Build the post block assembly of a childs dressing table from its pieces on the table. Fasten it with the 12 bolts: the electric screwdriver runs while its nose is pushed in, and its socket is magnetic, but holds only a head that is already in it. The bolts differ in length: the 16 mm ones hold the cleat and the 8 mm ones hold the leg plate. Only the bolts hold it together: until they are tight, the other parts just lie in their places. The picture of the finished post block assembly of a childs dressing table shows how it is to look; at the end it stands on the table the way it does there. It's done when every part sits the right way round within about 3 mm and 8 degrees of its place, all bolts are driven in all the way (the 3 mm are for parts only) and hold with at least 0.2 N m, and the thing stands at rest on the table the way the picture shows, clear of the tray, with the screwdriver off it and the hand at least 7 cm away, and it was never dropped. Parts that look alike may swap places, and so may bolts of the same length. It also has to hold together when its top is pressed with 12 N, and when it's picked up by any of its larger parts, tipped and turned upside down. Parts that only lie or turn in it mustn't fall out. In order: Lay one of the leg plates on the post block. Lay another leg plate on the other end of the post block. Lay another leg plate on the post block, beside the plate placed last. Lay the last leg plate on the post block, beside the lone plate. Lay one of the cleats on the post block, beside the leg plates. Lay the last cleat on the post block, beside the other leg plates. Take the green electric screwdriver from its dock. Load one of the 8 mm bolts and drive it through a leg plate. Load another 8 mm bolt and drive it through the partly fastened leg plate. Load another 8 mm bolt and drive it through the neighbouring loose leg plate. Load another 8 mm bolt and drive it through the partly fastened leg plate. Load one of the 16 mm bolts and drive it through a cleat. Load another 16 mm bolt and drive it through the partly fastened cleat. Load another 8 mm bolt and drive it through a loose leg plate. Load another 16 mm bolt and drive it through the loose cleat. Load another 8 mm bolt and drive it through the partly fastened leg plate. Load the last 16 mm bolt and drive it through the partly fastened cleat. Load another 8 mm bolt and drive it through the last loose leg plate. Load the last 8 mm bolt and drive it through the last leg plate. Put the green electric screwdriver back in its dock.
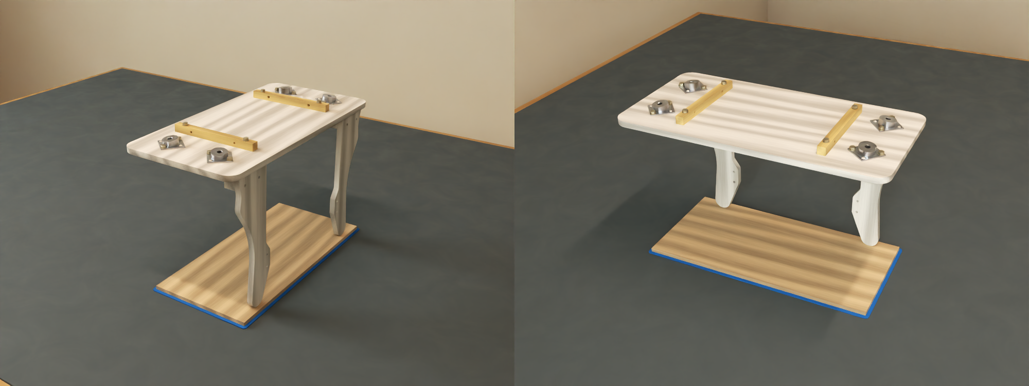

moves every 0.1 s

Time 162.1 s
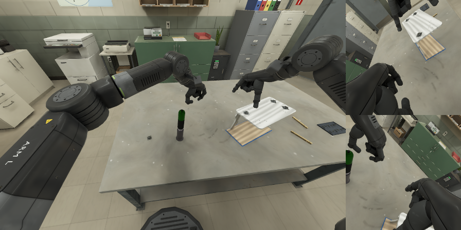C543 R578568348499600499461501592071t515488623i515605624m506543574r490540566l479539560e629555274 L527583361499600503414501450017t517475606i517431608m507456574r490460566l478461559e444545306 E493540

B500507500
hold
hold
hold
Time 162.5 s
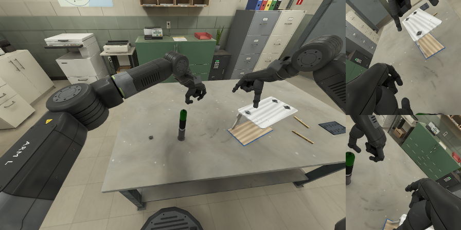C543 R578568348499600499461501592071t515488623i515605624m506543574r490540566l479539560e628555274 L527583361498600503414500450017t517475606i517431608m507456574r490460566l478461559e443545305 E493540

hold
hold
hold
hold
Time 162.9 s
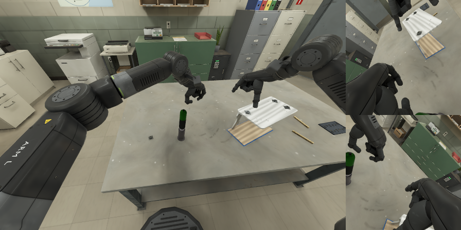C543 R578568348499600499461501592071t515488623i515605624m506543574r490540566l479539560e628555274 L526583361499600503414500450017t517475606i517431608m507456574r490460566l478461559e443545305 E493540

hold
hold
hold
hold
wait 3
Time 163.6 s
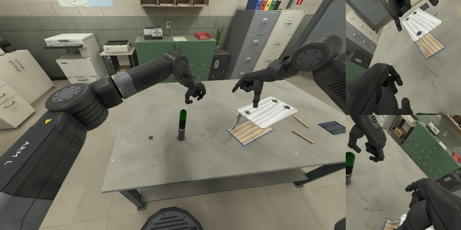C543 R578568348499600499461501592071t515488623i515605624m506543574r490540566l479539560e628555274 L526583361499600503414500450017t517475606i517431608m507456574r490460566l478461559e443545305 E493540

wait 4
E491498
E468493
E443487
E431485
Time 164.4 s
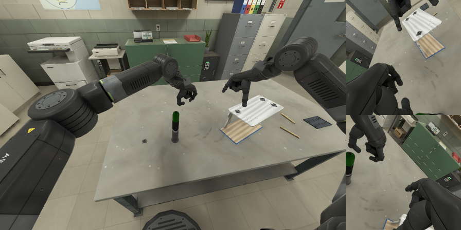C542 R565569355499600499451501587071t515488623i515605624m506543574r490540566l479539560e623556287 L512583363498600503419500441017t517475606i517431608m507456574r490460566l478461559e435545299 E487539

E442487
hold
hold
hold
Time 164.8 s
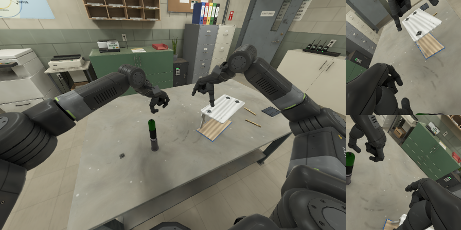C539 R539570365500600499435501576071t515488623i515605624m506543574r490540566l479539560e609557309 L486584362498600503432500426017t517475606i517431608m507456574r490460566l478461559e423546284 E476537

hold
hold
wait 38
B500502500
B500511500
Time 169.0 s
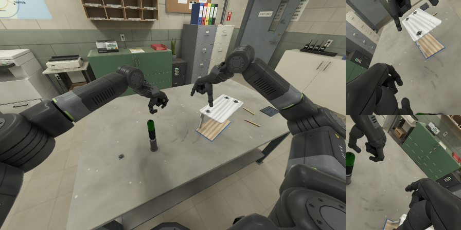C539 R538570365499600498435501576071t515488623i515605624m506543574r490540566l479539560e608557310 L485584362497600503433500426017t517475606i517431608m507456574r490460566l478461559e422546283 E476536

B500525500
B501540500
B501549500
B501550501
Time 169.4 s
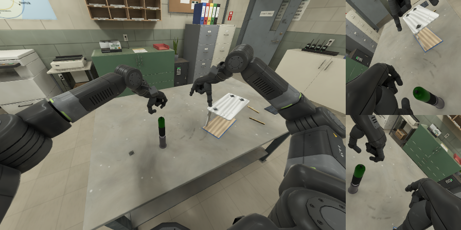C539 R537569364500600499435501576071t515488623i515605624m506543574r490540566l479539560e610557312 L484584362498600503433501426017t517475606i517431608m507456574r490460566l478461559e424546284 E476536

B500542501
B500528500
hold
hold
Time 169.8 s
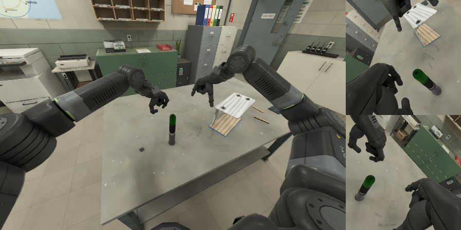C539 R539569365500600499435501576071t515488623i515605624m506543574r490540566l479539560e611557310 L486584362498600503433501426017t517475606i517431608m507456574r490460566l478461559e425546285 E476536

hold
hold
hold
hold
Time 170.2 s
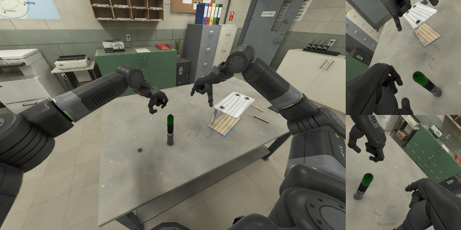C539 R538570365500600499435501576071t515488623i515605624m506543574r490540566l479539560e608557310 L485584362497600503433500426017t517475606i517431608m507456574r490460566l478461559e422546283 E476536

hold
hold
hold
hold
